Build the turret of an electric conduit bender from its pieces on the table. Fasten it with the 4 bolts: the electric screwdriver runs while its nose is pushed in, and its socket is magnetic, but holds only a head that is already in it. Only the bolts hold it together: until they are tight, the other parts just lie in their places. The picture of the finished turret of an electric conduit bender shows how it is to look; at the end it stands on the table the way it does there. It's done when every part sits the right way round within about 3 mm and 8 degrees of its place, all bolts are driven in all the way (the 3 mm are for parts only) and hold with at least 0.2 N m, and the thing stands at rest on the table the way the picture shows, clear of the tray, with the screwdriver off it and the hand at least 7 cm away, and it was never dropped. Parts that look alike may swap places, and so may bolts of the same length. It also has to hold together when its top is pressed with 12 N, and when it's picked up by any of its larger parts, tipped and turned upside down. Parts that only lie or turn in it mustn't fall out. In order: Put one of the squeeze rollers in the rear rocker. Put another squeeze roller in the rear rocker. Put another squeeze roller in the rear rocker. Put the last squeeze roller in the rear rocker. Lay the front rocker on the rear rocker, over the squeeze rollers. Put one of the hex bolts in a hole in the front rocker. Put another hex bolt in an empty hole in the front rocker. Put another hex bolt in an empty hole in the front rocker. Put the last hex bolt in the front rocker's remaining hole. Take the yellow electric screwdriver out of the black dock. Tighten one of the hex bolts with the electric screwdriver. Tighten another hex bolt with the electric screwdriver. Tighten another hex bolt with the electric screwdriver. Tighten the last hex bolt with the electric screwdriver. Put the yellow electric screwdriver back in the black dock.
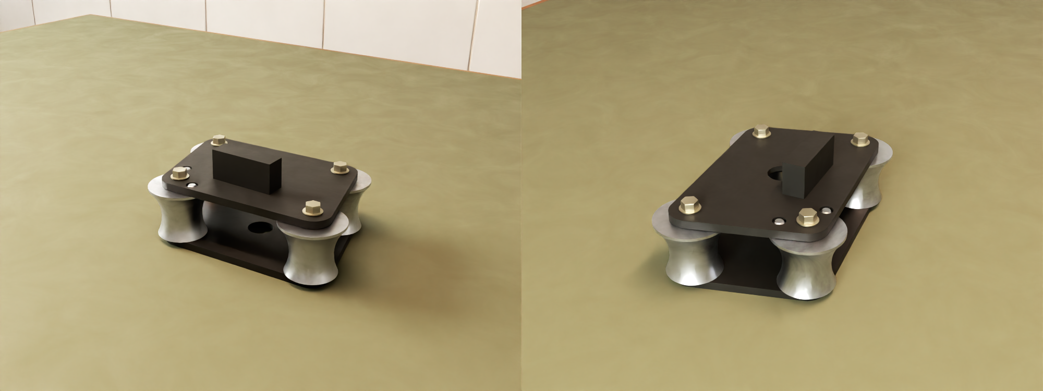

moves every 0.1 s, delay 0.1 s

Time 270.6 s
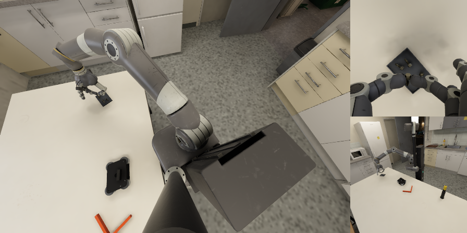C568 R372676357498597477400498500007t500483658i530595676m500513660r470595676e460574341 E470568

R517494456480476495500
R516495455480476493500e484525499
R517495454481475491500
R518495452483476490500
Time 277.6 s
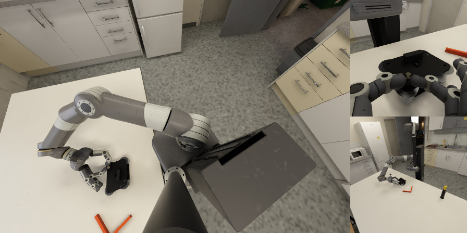C568 R414676244587535465462500407007t500483658i530595676m500513660r470595676e428600303 E470568

hold
R500500500
R498501500m500494497
Rt500502499m500497499
Rt500499500m500501500
Rt500498500m500502500
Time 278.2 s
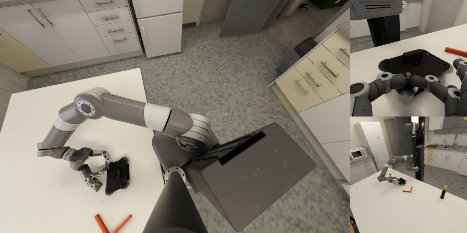C568 R413677244587535465462500407007t500483658i530595676m500513661r470595676e428601303 E470568

Rt500496500m500504500
Rt500495500i500508496m500506500r500508496
Rt500497500i500517491r500518490
Ri500519489r500520488
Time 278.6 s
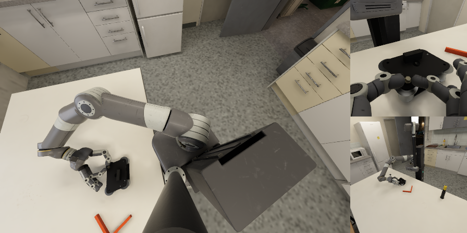C568 R413677244587535465462500407013t500480658i530596676m500517661r470596675e428601303 E470568

Ri500516489r500519487
Ri500512491r500512491
Ri500510492r500508494
Ri500507494r500505496
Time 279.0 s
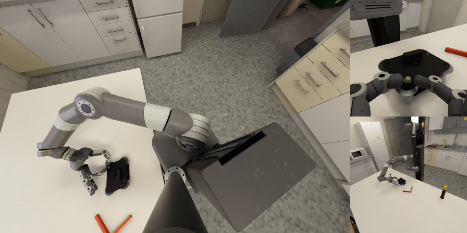C568 R413676244587535465462500407018t500479658i530617663m500519661r470619661e428601303 E470568

hold
Ri500502498r500502498
hold
hold
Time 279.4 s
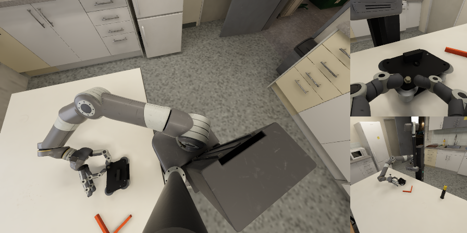C568 R413676244587535465462500407018t500478658i530624657m500519661r470624657e428601303 E470568

hold
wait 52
R500495501
R501486501
R499475506501502502500
